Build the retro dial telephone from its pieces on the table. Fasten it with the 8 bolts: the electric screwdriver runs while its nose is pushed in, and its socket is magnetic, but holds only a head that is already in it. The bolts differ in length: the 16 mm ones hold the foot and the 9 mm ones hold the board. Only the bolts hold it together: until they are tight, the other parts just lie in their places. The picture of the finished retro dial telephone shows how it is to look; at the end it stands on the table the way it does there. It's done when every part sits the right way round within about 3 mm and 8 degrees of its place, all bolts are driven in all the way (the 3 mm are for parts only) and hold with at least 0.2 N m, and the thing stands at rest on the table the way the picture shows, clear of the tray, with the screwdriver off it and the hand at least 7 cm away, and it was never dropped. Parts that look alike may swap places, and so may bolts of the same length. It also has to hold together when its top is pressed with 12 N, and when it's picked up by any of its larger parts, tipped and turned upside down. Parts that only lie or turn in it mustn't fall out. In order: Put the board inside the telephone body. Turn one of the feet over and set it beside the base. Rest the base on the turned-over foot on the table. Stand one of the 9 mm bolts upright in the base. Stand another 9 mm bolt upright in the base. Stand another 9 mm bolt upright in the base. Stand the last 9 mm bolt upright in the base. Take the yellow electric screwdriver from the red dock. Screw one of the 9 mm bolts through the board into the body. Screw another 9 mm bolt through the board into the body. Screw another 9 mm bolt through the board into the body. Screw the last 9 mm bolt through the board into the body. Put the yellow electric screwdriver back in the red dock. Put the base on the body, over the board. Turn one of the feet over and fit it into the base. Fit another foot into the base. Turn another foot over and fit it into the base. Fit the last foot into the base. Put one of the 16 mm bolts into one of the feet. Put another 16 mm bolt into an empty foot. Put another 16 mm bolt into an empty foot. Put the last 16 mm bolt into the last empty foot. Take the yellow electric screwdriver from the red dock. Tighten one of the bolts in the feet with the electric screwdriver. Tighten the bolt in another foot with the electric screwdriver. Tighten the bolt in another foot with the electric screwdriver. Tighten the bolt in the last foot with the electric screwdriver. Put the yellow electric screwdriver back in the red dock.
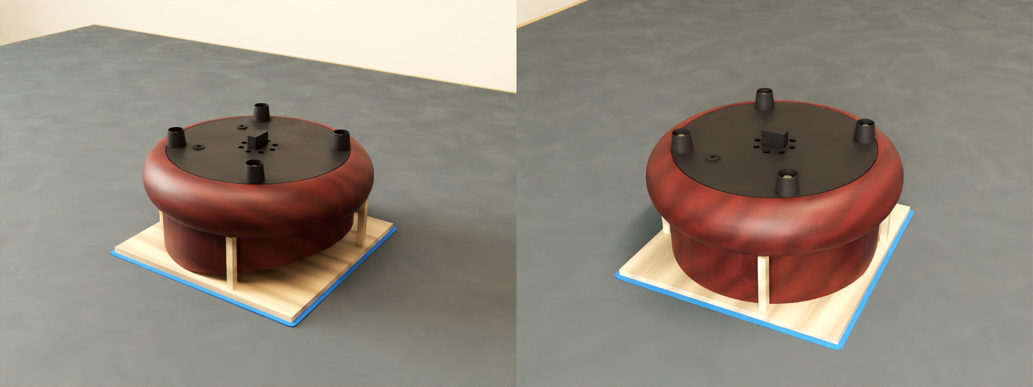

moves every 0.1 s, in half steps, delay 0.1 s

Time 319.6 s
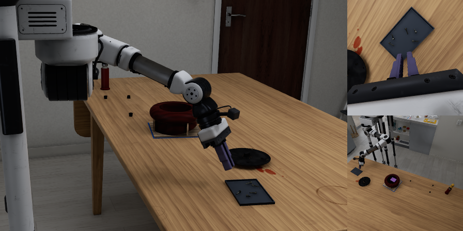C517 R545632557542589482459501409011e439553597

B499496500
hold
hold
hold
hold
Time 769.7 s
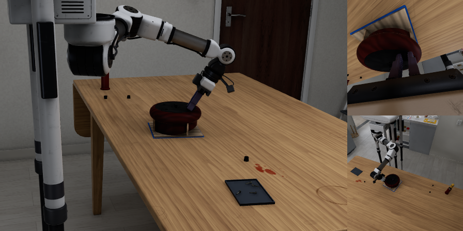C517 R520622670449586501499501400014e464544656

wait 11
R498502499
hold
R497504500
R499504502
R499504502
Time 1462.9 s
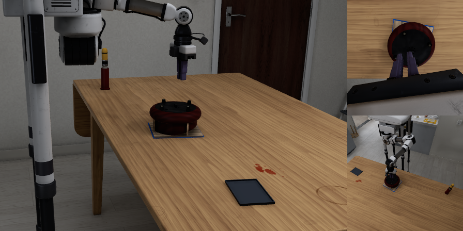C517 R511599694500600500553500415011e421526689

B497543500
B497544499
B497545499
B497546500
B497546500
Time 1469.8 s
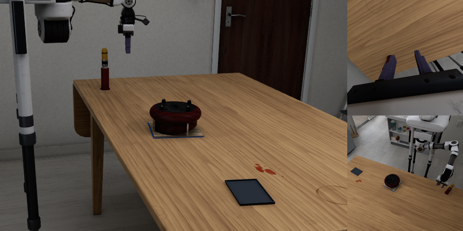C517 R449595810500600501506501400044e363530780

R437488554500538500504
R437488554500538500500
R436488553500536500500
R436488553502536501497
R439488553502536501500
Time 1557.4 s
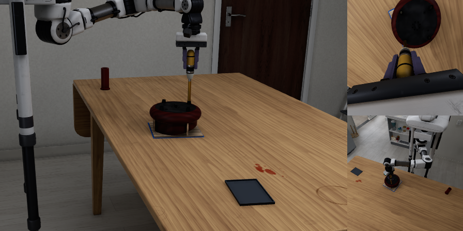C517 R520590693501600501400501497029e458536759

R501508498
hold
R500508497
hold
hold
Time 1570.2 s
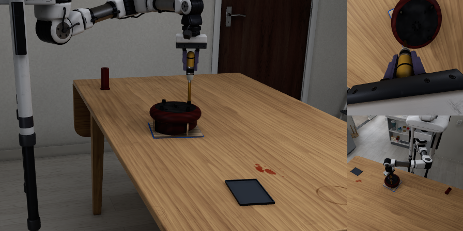C517 R520591693501600501400501497029e458537759

hold
hold
hold
hold
hold
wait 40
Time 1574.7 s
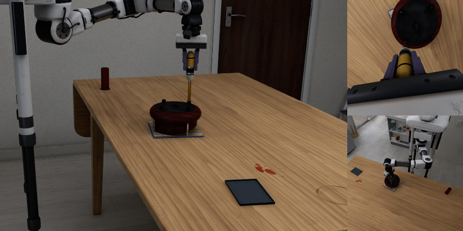C517 R520591693501600501400501497029e458537759

hold
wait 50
R500506500
R500500500
R498492499
R498488499
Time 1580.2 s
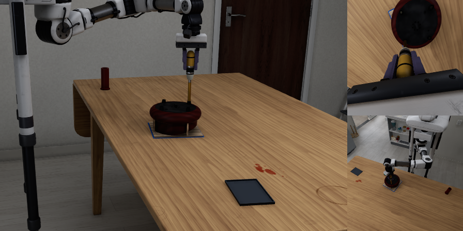C517 R520590693501600501400501497029e458536759

R496480505
R488470516
R476472534
R460482558
R448492579
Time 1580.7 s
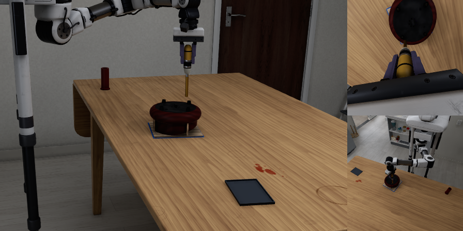C517 R515585700501600500400501497029e452534765

R438498587
R435500587
R438498587
R441496587
R441494587
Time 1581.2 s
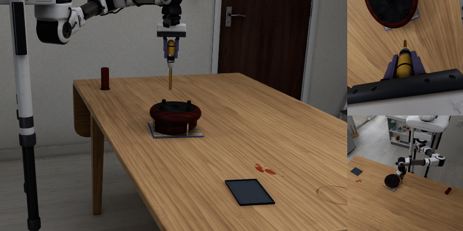C517 R499584723501600500400501497029e428536780

R441494587
R443496588
R443498588
R440498588
R437498588
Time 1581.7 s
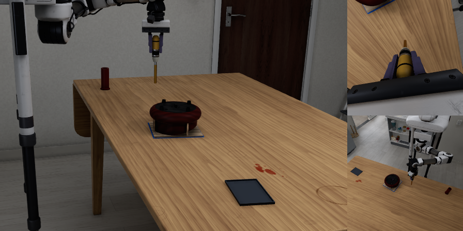C517 R483584746501600500400501497029e403539787

R438498587e405504506
R440498585e405482494
R440498585
R438498587
R440496588
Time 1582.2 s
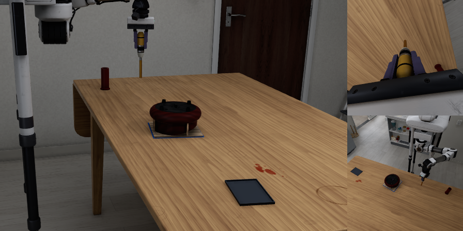C517 R466583769501600500400501497029e378540786

R441496587e429494484
R440496585e432472475
R440496585
R440494585
R441494587
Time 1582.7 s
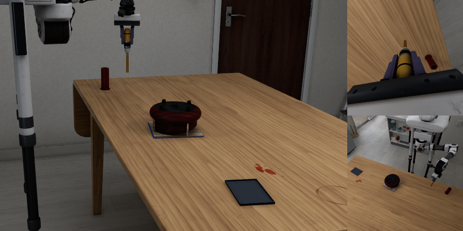C517 R450583793500600500400501497029e361539781

R441496587
R440498585
R438500587
R437500588
R440498588
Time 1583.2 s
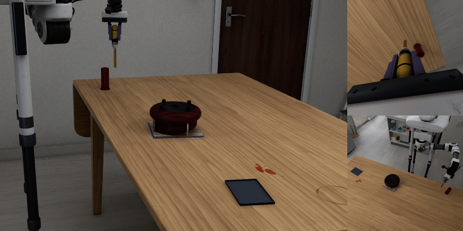C517 R433582816500600500400500497029e353542778

R442498585
R450500573
R460504555
R478512531
R492514512
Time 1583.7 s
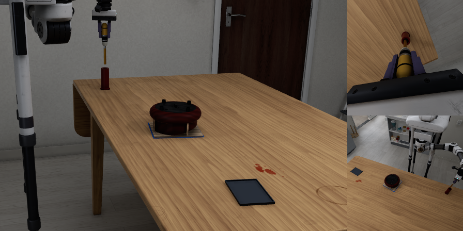C517 R421584832500600500400500497029e351543778

R500508503
hold
hold
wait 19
R500500500
R501508498
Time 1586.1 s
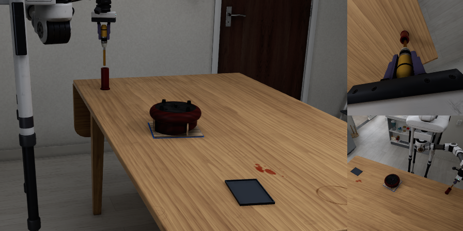C517 R421585833500600501400500497029e351544778

R504518498
R504532498
R503546500
R500554500
R500556500
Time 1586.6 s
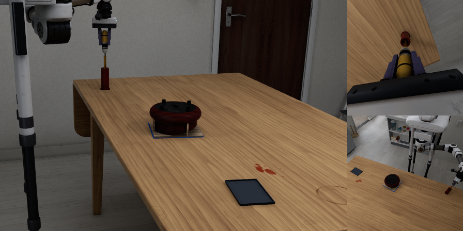C517 R422595833500600501400500497029e351549778

R500554500
R500550500
R500538500
R500524500
R500512500
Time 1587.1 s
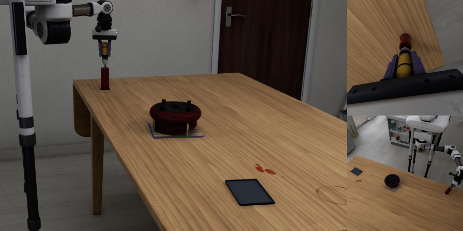C517 R422607833500600501400500497029e350554778

hold
hold
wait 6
R497496500
hold
hold
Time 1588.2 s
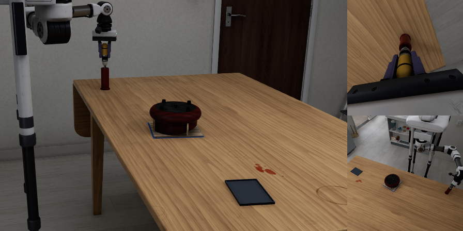C517 R421607833500600501400500497029e350554778

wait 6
R500500500
R500502500
R500506500
R500508500
R498510499
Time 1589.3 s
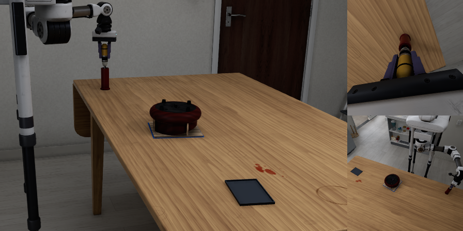C517 R422608833500600501400500497029e350555778

R498510499
R498510499
R501508498
R501510498
R501510498
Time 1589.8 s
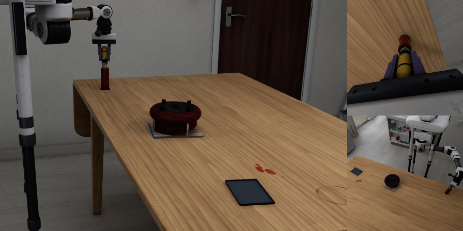C517 R421611832500600501400500497029e349557778

R500508500
R500506500
R500504500
R498502499
hold
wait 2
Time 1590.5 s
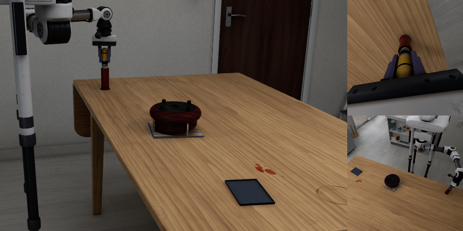C517 R422613833500600501400500497029e349557778

hold
hold
hold
R498502499499500502517
hold
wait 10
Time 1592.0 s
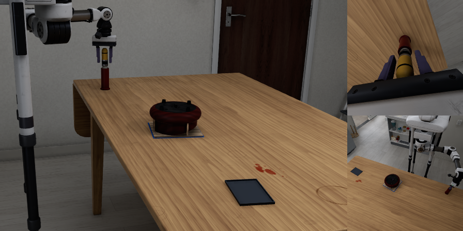C517 R421613832500600501400500497046e349557778

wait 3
R500498500
R500490500
R500476500
R500456500
R498438499
R497428500
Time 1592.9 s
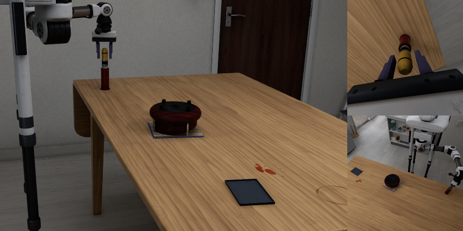C517 R421604832500600501400500497046e350553778

R499430502
R502446501
R503466500
R501484498
hold
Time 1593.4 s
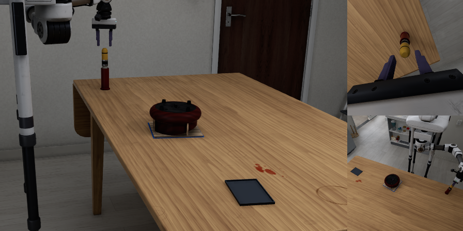C517 R421592832500600501400500497046e351547778

hold
hold
hold
hold
hold
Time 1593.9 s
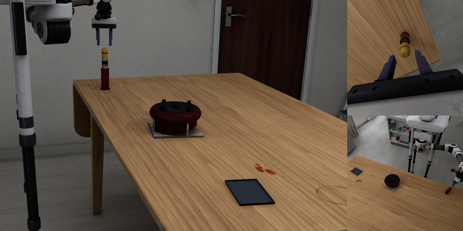C517 R421592832500600501400500497046e351547778

hold
hold
hold
hold
hold
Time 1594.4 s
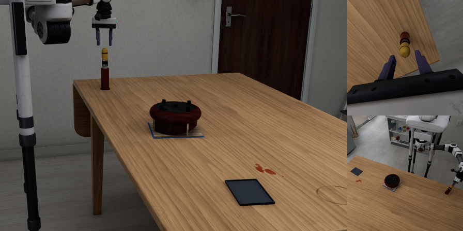C517 R421592832500600501400500497046e351547778

done
